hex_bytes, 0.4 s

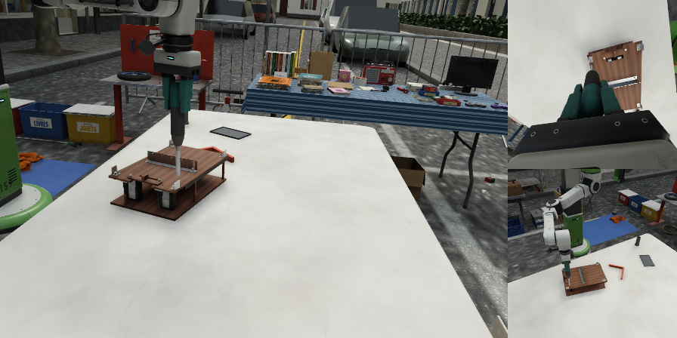R -160 223 945, 0 100 0, -91 0 42, 32. Base. Camera 1266, 2 36 93, 100 -7 0

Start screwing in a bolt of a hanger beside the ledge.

87A73A8316F1818805FFF800800800
